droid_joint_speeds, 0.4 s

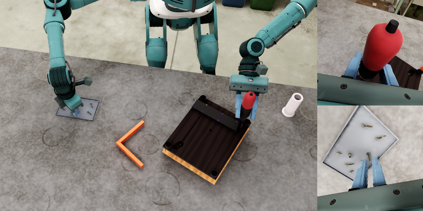R joints 91 67 -98 74 -87 83 -120, 485 -490 793, -1 1 -100, 80 61 0, 11. L joints 112 27 -114 91 -130 44 76, 667 82 973, 84 -18 -51, -22 -97 -1, 34. Torso joints 267. Base. Camera 1154 -239 1830, -54 6 -84, 10 100 0

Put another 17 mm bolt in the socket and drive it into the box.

[0.00, 0.00, 0.00, 0.00, 0.00, 0.00, 0.00, 0.90, 0.00, 0.00, 0.00, 0.00, 0.00, 0.00, 0.00, 0.91, 0.000, 0.000, 0.000, 0.000]
